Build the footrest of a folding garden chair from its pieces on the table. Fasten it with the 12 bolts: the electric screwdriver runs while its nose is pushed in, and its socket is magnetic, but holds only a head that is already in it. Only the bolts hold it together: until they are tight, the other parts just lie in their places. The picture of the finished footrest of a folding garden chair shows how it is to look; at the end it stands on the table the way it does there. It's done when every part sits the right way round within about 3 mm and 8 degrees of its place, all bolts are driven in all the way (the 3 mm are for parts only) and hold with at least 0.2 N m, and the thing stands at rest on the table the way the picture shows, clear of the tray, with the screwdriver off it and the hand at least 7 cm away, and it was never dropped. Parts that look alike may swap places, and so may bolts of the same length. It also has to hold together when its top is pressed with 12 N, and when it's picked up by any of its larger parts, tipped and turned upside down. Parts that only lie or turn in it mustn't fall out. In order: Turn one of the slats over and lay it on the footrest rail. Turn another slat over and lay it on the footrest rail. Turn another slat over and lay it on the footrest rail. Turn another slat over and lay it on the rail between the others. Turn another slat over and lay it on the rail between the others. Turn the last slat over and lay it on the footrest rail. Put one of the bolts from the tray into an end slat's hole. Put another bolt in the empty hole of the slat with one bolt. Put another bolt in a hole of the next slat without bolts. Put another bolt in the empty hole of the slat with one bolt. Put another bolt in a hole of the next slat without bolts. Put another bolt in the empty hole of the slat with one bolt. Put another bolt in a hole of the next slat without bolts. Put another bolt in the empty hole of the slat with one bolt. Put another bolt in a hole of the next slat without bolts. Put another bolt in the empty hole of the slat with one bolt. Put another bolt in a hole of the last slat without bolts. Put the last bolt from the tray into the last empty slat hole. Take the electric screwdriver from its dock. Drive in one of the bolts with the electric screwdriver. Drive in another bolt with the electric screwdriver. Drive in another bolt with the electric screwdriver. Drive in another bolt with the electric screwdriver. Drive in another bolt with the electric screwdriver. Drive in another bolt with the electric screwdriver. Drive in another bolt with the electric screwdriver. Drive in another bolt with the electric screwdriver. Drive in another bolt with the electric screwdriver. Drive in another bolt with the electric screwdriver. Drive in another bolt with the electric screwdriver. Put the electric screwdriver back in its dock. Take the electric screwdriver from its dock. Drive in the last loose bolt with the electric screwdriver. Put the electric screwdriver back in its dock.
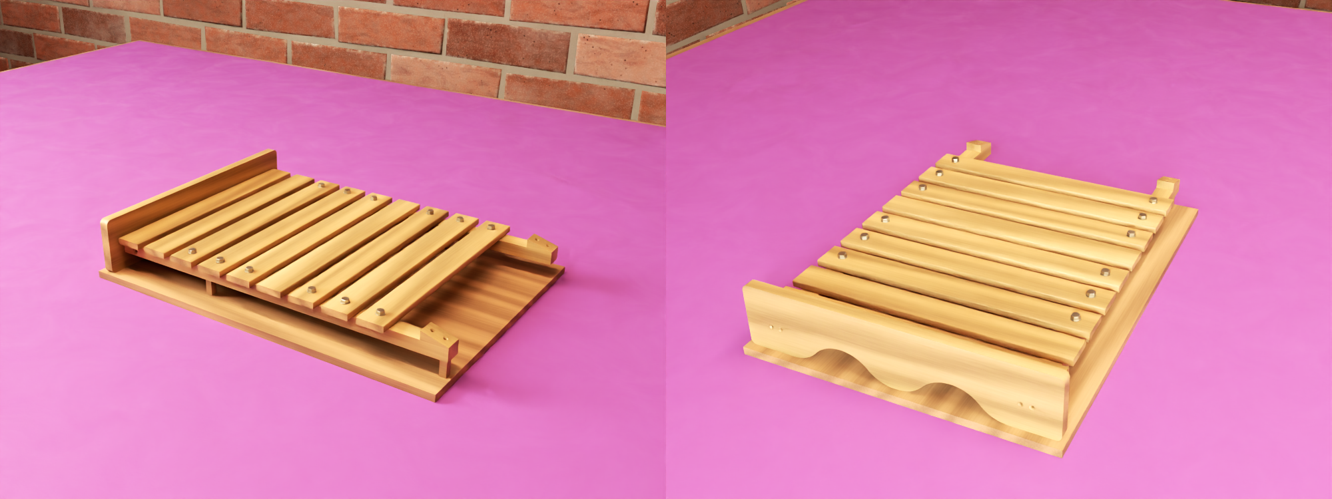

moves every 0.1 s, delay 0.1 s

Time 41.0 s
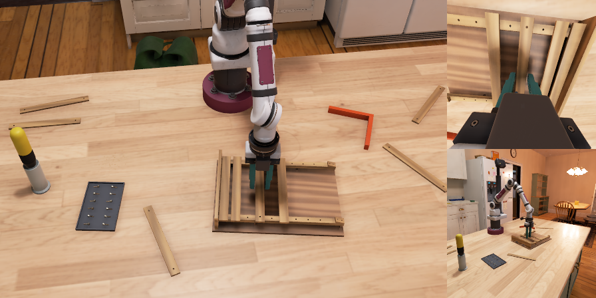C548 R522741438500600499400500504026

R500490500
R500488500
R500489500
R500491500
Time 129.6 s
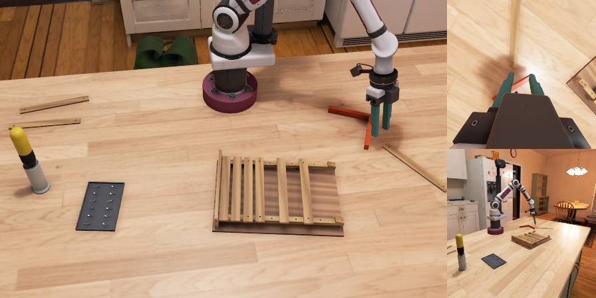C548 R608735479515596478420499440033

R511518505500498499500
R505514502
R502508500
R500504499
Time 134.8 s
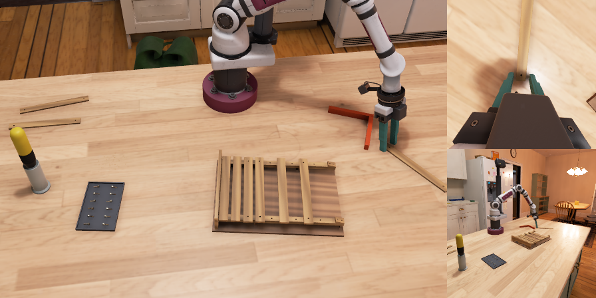C548 R615748477516596478421499439033

R501500500500500500497
hold
R500500500500500500497
hold
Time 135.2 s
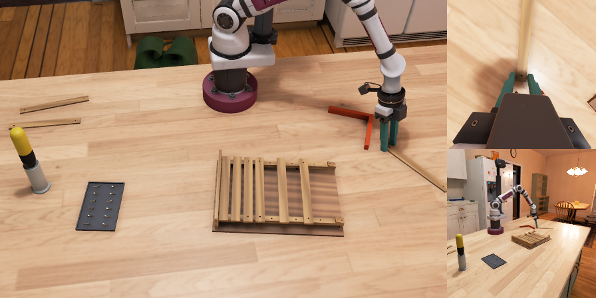C548 R616748477516596478421499439028

R500500500500500499497
hold
R500500500500500500497
hold
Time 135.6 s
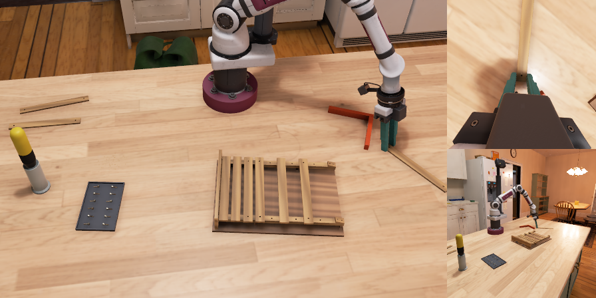C548 R616748477517596478421500439022

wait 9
R500498500
R499495501
R499490501
R499483501
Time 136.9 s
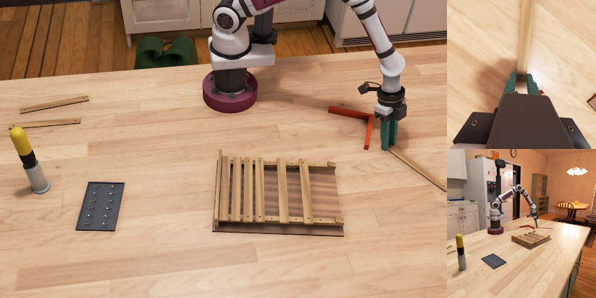C548 R616747477517596478421500439022

R497476501500500501500
R492470503501500502500
R485467506503500502500
R475467510505500504500
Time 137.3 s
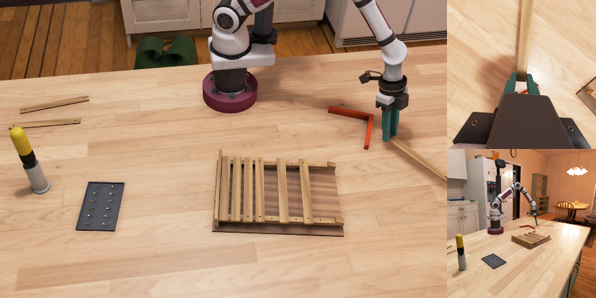C548 R614737478516596479421499439022

R467467512507500507500
R462467514510499510500
R458468515513499511500
R456470515514500512500
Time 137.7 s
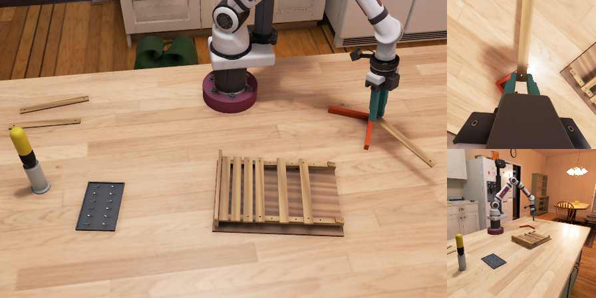C548 R601722483508599489422499438022

R454472514515500513500
R453474511515499514500
R451476509515499514500
R447479506514500514500
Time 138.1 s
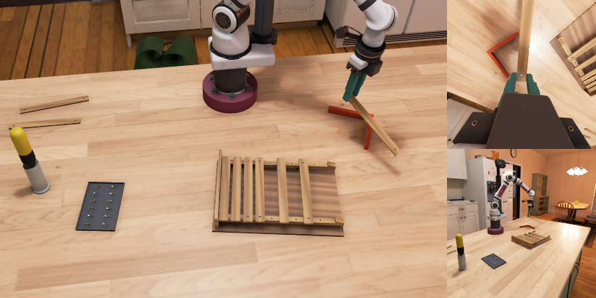C548 R581710489491599510422499437022

R446482503514500513500
R446484501515499513500
R446487499515499514500
R445490497514499514500
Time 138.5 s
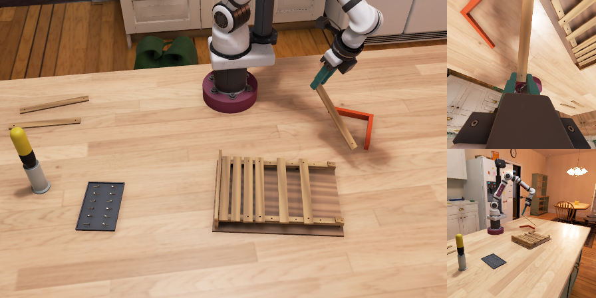C548 R558701491475592530423500437022

R445492496514499514500
R445494494514499514500
R445495493514499514500
R445497493514498514500
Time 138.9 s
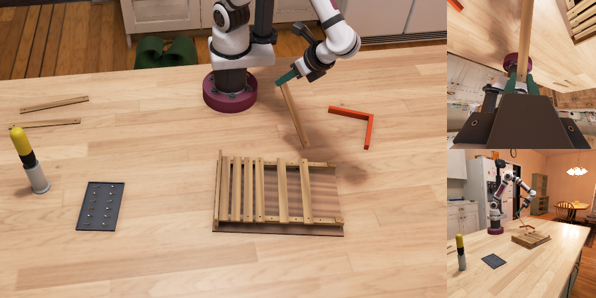C548 R534697490460578548423500436022

R445499494514498513500
R445498496514498513500
R444497497514498513500
R445497496514498513500
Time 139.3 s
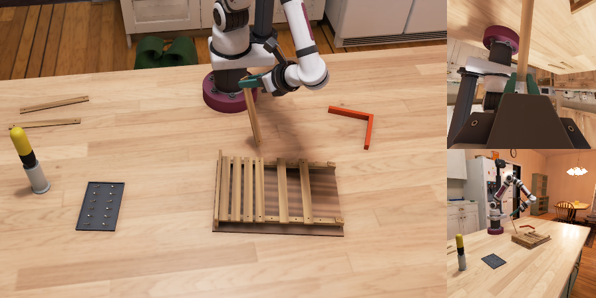C548 R510696488447557562424500435022

R446497496514498513500
R446497497514498513500
R446497498513498513500
R445497497512498511500
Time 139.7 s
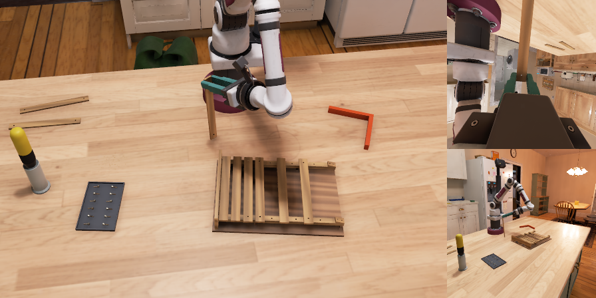C548 R486695487439533572424501435022

R445498497510498509500
R447500496507498507500
R452502496505498505500
R459504496503498503500
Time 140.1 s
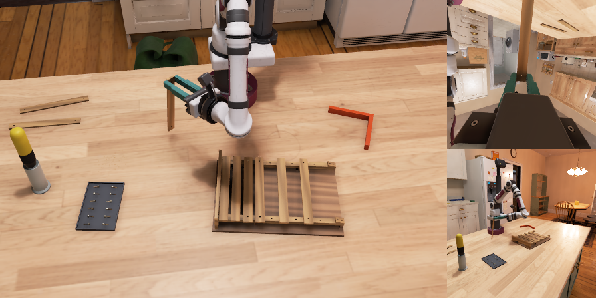C548 R463694487435514575424501435022

R467506494
R477508491
R485509489
R492508488
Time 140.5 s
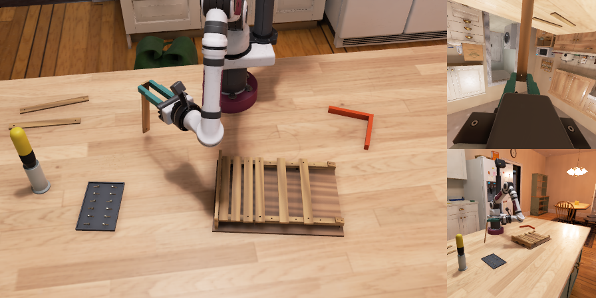C548 R449696484435510575425501434022

R499508488
R506506487
R511505486
R515506482
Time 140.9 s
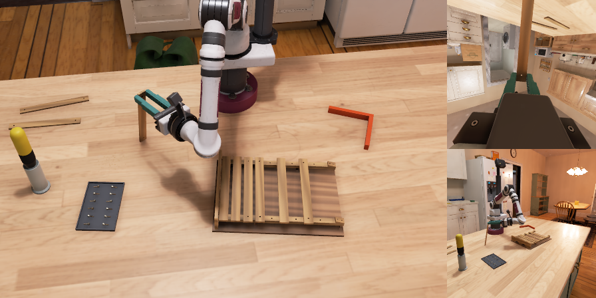C548 R448699479434510574425501434022

R518508479
R521511477499500499500
R521513477497500497500
R517512481493499494500
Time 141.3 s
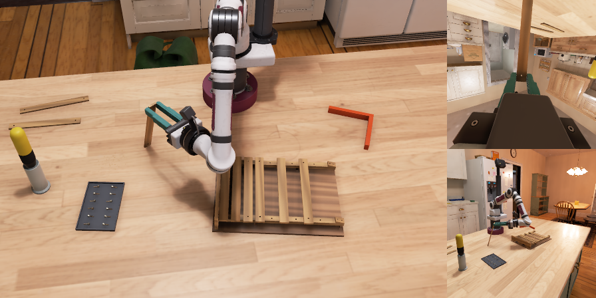C548 R456703470434510574425501434022

R514511484490499491500
R514512483489500489500
R516513482487500488500
R517514482486500487500
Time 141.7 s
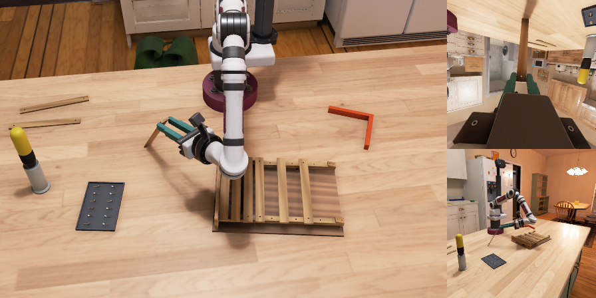C548 R463708462436527572426501433022

R516515482485500487500
R514516483485500487500
R513517484486500487500
R512518486486500487500
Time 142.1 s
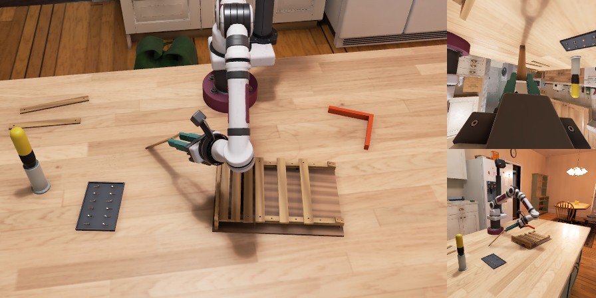C548 R470715454443553563426501433022

R511519487485500487500
R509519489485500486500
R508519490486500486500
R508520491486500487500
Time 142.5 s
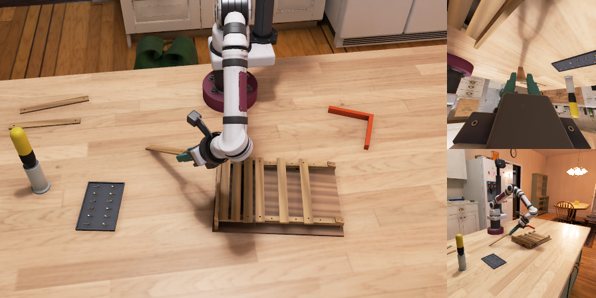C548 R475723448455574550426501433022

R507521492485500487500
R506521493485500487500
R505521494486500487500
R504522495486500487500
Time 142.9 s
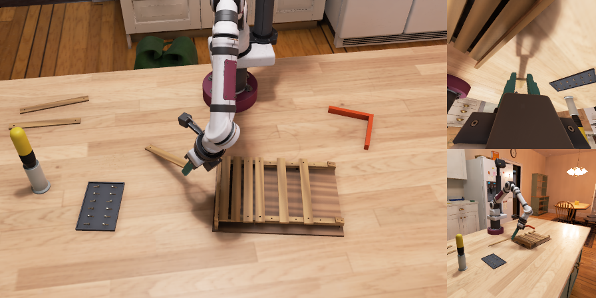C548 R478732444471590532426500433022

R503521496487500487500
R502518498488500489500
R502515498489500491500
R502513499491500492500
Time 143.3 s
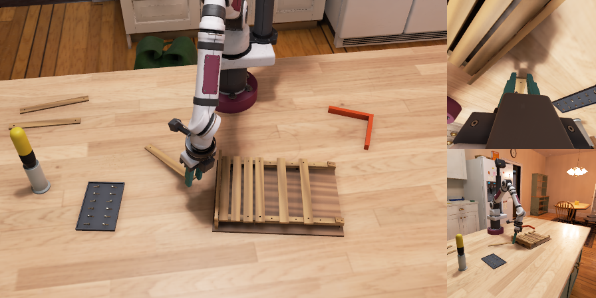C548 R480742443488598514426500433022

R501511499493500494500
R500509500495500495500
R500507500496500496500
R501505500496500497500
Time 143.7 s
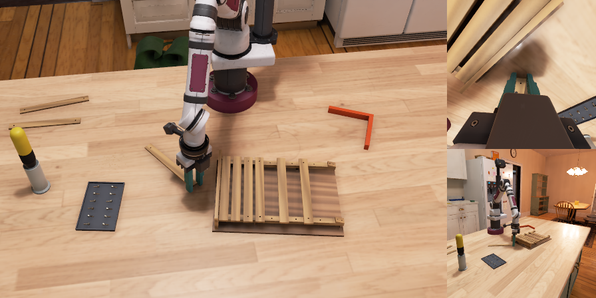C548 R480747442498600503426500433022

R501503500497500498512
R500502500499500499500
hold
hold
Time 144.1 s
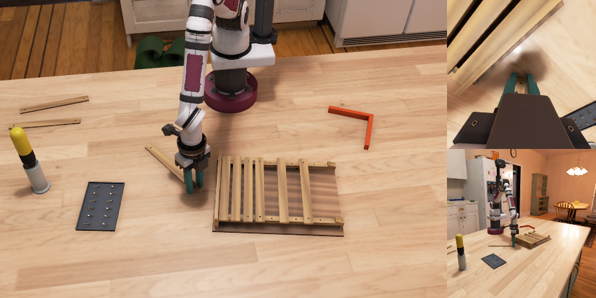C548 R480748442501600499426500433028

hold
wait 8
R500498500
R500494500
R500489501
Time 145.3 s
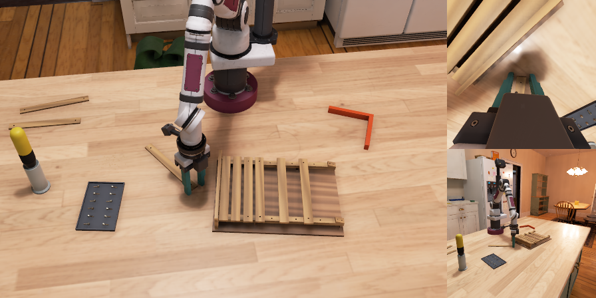C548 R480748442501600499426500433034

R498483502
R494481505
R490484511
R484489518
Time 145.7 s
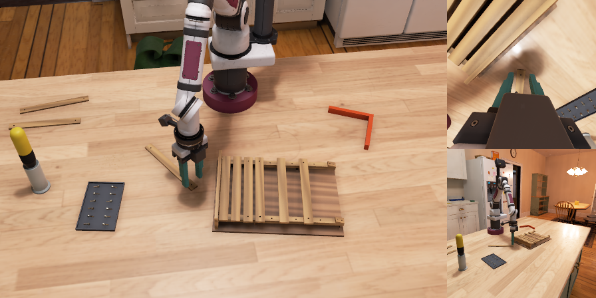C548 R479741444501600499426500433034

R478493523
R476496526
R476497526
R478500523
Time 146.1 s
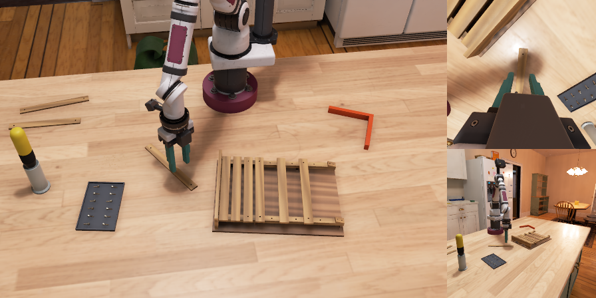C548 R470738454501600498426500433034

R483505519
R488510514
R493514509
R496514505
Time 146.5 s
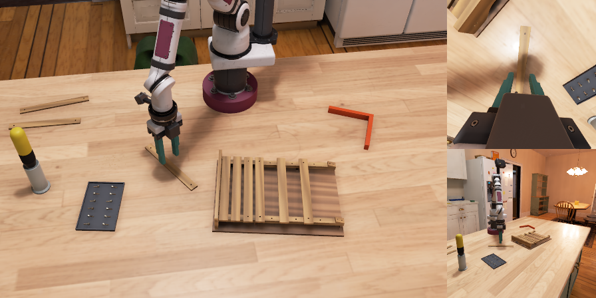C548 R463740462501600499426500433034

R498511502
R500506501
R500502500
hold
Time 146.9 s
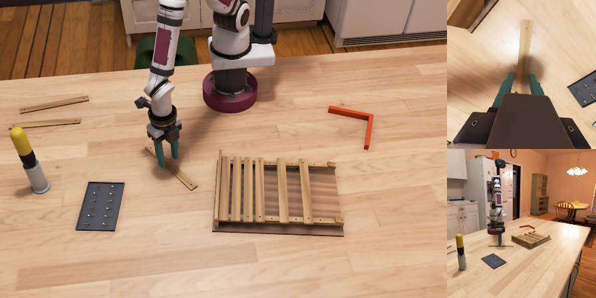C548 R462744463501600499426500433034

R500500500
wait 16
R500502500
R500505500
R500506500500501500500
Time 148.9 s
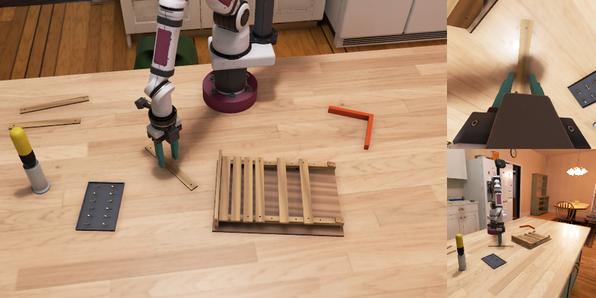C548 R462745463501600499426500433034

R500506500
R500505500
R500504500500500500497
R500502500500500500496
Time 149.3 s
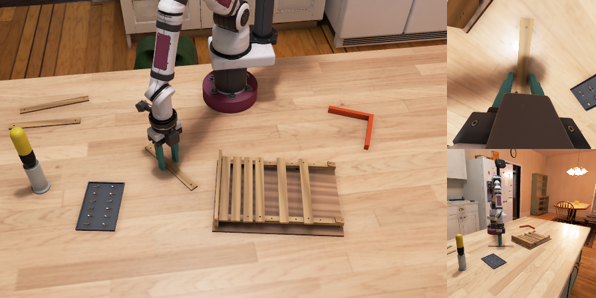C548 R462748463501600499425500433034

R500501500500500500508
R500500500500500500497
hold
hold
